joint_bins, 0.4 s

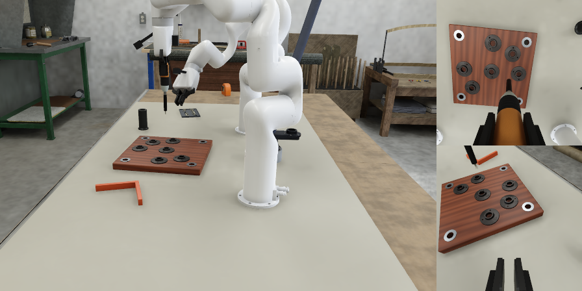R joints 20 -32 -41 164 41 46 72, 369 -286 154, 26 70 -66, 89 -43 -12, 11. L joints 57 8 -9 92 2 81 47, 398 -60 326, -1 -1 -100, 0 -100 1, 31. Camera 164 1414 565, 2 -94 -34, -100 -3 2

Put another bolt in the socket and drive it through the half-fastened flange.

88 141 143 116 80 135 177 32 115 86 120 194 120 104 108 56
